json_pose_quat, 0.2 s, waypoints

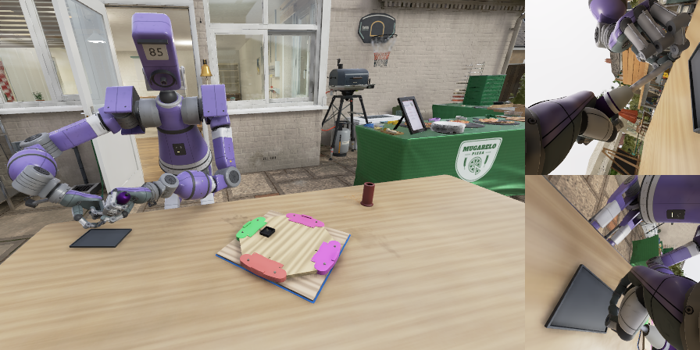R 459 -218 44, 48 43 -77, -80 58 -18, 0, tips 18 39 106, 20 52 107, 7 44 66, -10 42 59. L 565 -132 114, 90 -18 -40, -14 75 -65, 0, tips 35 -64 102, 20 -37 68, 5 -36 68, -9 -33 62. Base. Camera 1214 188 464, -92 17 -36, 19 98 -3
{"right": {"position": [0.459, -0.218, 0.044], "rotation": [0.334, -0.452, 0.824, 0.076], "gripper": 0.000, "thumb": [0.018, 0.039, 0.106], "index": [0.020, 0.052, 0.107], "middle": [0.007, 0.044, 0.066], "ring": [-0.010, 0.042, 0.059]}, "left": {"position": [0.565, -0.132, 0.114], "rotation": [0.480, -0.244, 0.801, -0.261], "gripper": 0.000, "thumb": [0.035, -0.064, 0.102], "index": [0.020, -0.037, 0.068], "middle": [0.005, -0.036, 0.068], "ring": [-0.009, -0.033, 0.062]}, "base": [0.000, 0.000, 0.000]}

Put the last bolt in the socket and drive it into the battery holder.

{"right": {"rotation": [0.309, -0.471, 0.817, 0.120], "thumb": [0.018, 0.042, 0.105], "index": [0.020, 0.048, 0.105], "middle": [0.006, 0.044, 0.067], "ring": [-0.010, 0.041, 0.059]}, "left": {"position": [0.566, -0.137, 0.119], "rotation": [0.492, -0.214, 0.787, -0.303], "thumb": [0.034, -0.065, 0.101], "index": [0.021, -0.044, 0.057], "middle": [0.005, -0.046, 0.060], "ring": [-0.010, -0.044, 0.054]}}
